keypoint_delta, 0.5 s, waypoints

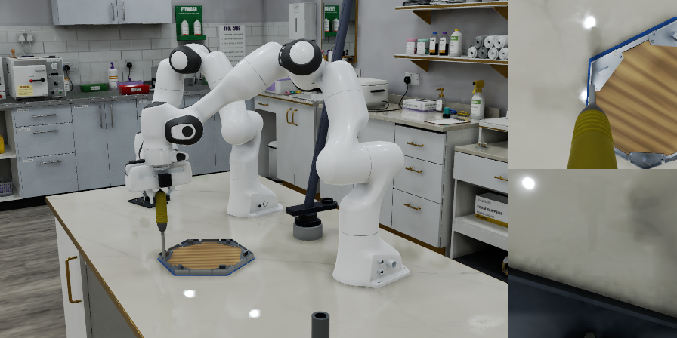R -448 691 2409, 0 100 0, 91 0 -41, 9. L -289 499 1741, 0 100 -1, 85 0 53, 34. Camera 707, 0 23 97, 100 2 0

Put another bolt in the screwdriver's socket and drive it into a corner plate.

R500500500496500502504500498 L501502500492500496504500504
